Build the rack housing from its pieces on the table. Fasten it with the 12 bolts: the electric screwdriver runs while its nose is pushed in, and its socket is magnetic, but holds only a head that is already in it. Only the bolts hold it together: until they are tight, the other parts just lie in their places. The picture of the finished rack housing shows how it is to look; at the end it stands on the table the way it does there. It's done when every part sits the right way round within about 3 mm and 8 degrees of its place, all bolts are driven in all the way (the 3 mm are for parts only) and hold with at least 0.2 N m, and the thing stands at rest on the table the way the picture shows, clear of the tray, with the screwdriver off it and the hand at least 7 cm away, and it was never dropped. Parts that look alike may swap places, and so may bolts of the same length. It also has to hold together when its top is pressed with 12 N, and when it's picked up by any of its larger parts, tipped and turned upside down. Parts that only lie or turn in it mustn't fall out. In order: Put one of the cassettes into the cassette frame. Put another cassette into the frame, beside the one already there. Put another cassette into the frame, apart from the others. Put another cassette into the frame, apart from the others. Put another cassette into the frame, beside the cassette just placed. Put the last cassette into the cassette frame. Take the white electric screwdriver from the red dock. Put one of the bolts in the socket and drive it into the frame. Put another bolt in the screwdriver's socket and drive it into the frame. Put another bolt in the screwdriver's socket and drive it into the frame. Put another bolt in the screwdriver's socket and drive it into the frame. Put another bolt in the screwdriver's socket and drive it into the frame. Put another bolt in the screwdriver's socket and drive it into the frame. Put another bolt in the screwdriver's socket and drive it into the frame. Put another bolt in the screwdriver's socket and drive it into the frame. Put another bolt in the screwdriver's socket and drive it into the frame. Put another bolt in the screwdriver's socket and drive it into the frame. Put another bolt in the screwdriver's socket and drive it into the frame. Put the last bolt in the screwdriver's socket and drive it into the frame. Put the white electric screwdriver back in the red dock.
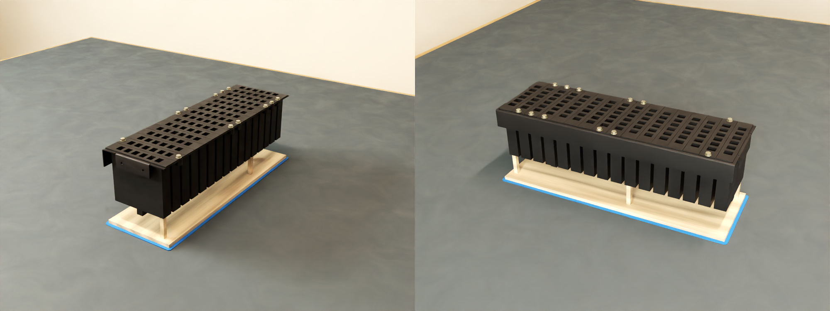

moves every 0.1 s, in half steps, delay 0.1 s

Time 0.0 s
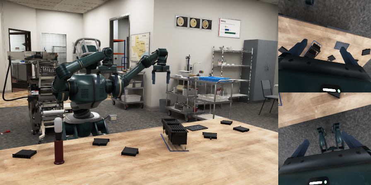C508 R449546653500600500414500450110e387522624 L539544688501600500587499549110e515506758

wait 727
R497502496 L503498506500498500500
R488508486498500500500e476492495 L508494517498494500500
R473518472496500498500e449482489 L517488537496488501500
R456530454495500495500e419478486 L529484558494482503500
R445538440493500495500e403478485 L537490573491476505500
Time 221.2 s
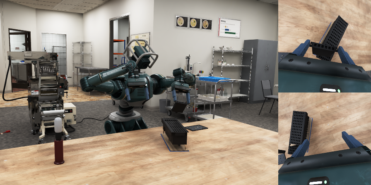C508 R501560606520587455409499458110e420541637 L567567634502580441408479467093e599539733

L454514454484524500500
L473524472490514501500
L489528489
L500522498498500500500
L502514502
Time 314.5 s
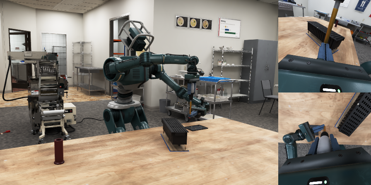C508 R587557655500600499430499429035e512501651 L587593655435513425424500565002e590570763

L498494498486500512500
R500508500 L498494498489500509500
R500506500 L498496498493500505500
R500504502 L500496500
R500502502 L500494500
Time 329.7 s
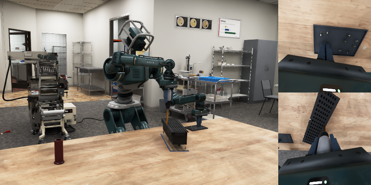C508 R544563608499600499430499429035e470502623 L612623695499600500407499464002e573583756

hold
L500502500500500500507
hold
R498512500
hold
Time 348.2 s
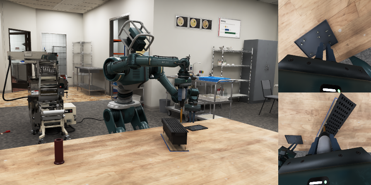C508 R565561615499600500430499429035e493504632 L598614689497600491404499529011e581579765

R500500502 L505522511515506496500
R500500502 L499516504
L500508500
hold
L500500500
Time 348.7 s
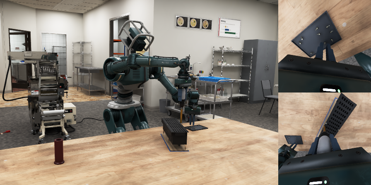C508 R565561615499600500430499429035e493504632 L599618691499600501405499532011e582578762

hold
hold
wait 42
R500500500 L500504498
R500502500 L498508498
R498504500 L499512496500502500500
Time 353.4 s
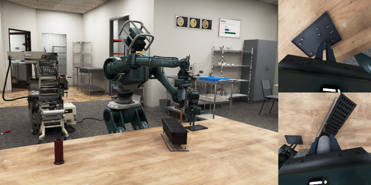C508 R565561615499600500430499429035e493504632 L599619691499600500405499532011e582578762

R498506500 L498516498
R498508500 L498514498e501498504
R498512500 L498512498
R498514500 L502508500
R498514500
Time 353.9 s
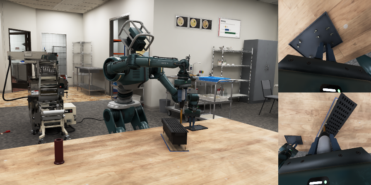C508 R565562615499600500430499429035e492505632 L599622690499600500406499533011e582578762

L500502500
R500512500 L500502498
L500502498500500500497
hold
hold
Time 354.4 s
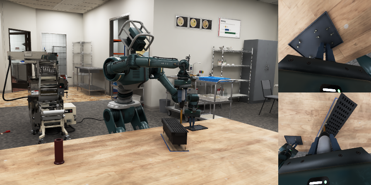C508 R565563615499600499430499429035e492505632 L599623690499600500406499533007e582578762

L500502500500500500497
hold
hold
hold
R498512500
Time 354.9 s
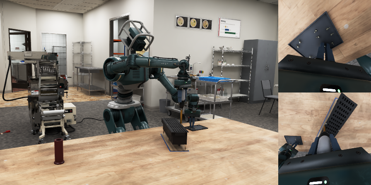C508 R565563615499600499430499429035e492505632 L599623690499600500406499533006e582578762

hold
hold
hold
R500512500
hold
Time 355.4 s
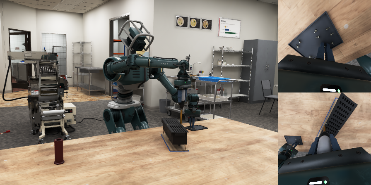C508 R565563615500600499430499429035e492505632 L599623690499600500406499533006e582578762

R498512502
R498512502
R498512500
hold
hold
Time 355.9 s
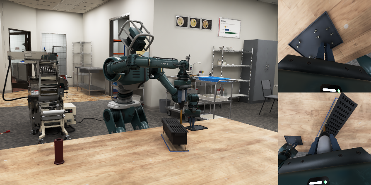C508 R565563615500600499430499429035e492505631 L599623690499600500406499533006e582578762

hold
hold
R500512502
hold
hold
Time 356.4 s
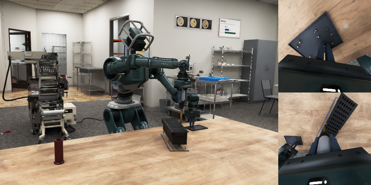C508 R565563615499600499430499429035e492505631 L599623690499600500406499533006e582578762

hold
hold
hold
hold
hold
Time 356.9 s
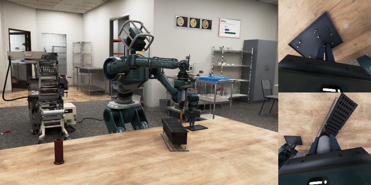C508 R565563615499600499430499428035e492505632 L599623690499600500406499533006e582578762

hold
hold
hold
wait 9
R500506500 L500498498
R500500500 L500494498
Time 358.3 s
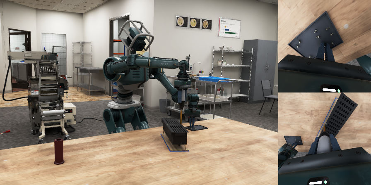C508 R565563615499600499430499429035e492505632 L599623690499600500406499533006e582578762

R500490500 L502492496
R500480502e501484504 L503494494
R500474502 L503500494
R500478502 L502504496
R500490498 L502506496500498500500
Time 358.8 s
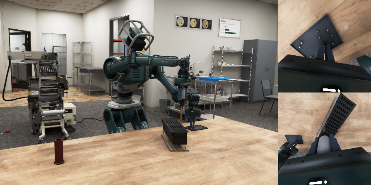C508 R565559615499600500430499429035e493503632 L599622689499600501406499533006e582577761

L502504498500498500505
L500502500
R500498502
hold
hold
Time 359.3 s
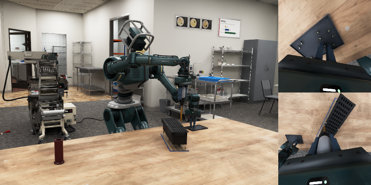C508 R565559615499600500430499429035e493502632 L600623689499600501405499532011e582577761

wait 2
L500498502
L501498504
L503498508
L504496513
L505496511
L503498508
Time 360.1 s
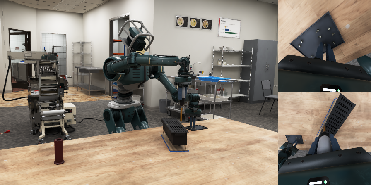C508 R565559615499600500430499429035e493502632 L600622690499600500405499532011e582577763

hold
hold
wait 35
L500502500
L500504500
L500504500
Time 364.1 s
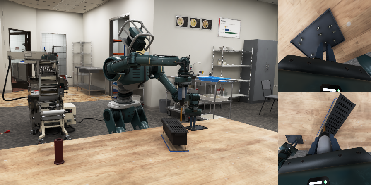C508 R565559615499600500430499429035e493502632 L601622691499600501405499532011e582577763

L500504500498500500500
L500504500
hold
L500502500500500500497
L500502500500500500507
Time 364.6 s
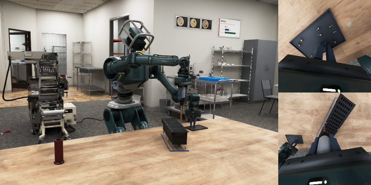C508 R565559615499600500430499429035e493502632 L601623691499600500405499532011e582578764

hold
L500502500500500500497
hold
hold
hold
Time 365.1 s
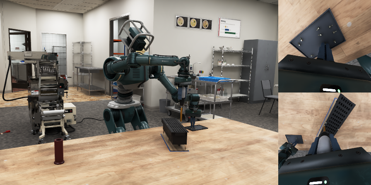C508 R565559615499600500430499429035e493502632 L600623691499600500405499532002e582578764

hold
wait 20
R499496510 L500498500
R495494524 L500492498
R488488547 L489480493492500503500
R483482568 L472470486479498507500
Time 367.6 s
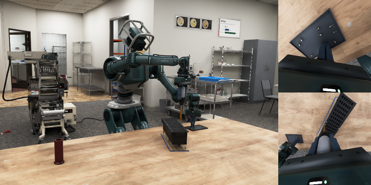C508 R565558617499600500430499429035e491502632 L601622691499600500405499532002e582578764

R479478582e472470494 L452468480464498512500
R478476590 L433466469452498516500
R476476594 L422462464443498519500
R476478596e487472506 L418460461439498520500
R478478596 L416458463439498520500e440536557
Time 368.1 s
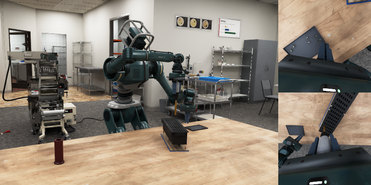C508 R559553639499600499430499429035e485495630 L586613684488592464405500530002e575584774

R478478596 L416456465439498518500
R479480586 L416452465437498518500
R480488576 L416450465435498520500
R487500557 L421452468439498518500
R491514535 L429458473446498515500
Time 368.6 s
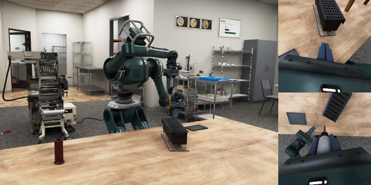C508 R553549663499600499430499429035e484488633 L563600674476553419404500529002e554593787

R496518516 L446468479458498513500
R499516504 L468480486473498509500
R502510500 L485490492487500504500
L495498495496500501500
R500500500 L498500498
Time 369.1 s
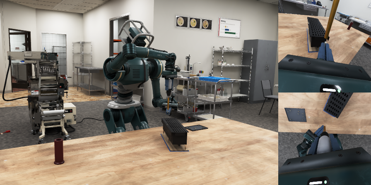C508 R552553668499600500430499429035e486489633 L551593669474521406404500527002e542595791

R500500500
hold
L500500498
hold
hold
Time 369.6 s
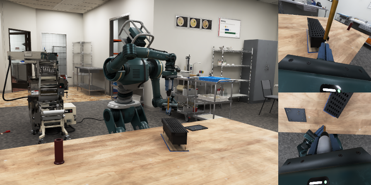C508 R552553668499600500430499429035e486489633 L551593668474520406404500526002e542595791

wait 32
R498500502
R498504504
R498506504
R498506504
R498504502
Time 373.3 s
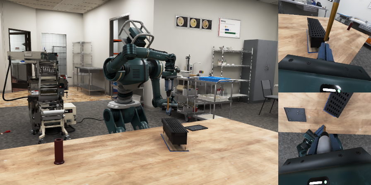C508 R551554668499600500430499429035e486490633 L551593668474520406404500527002e542595791

R498504502e500494502
R500506500
R500506500
R500508500
R498510502
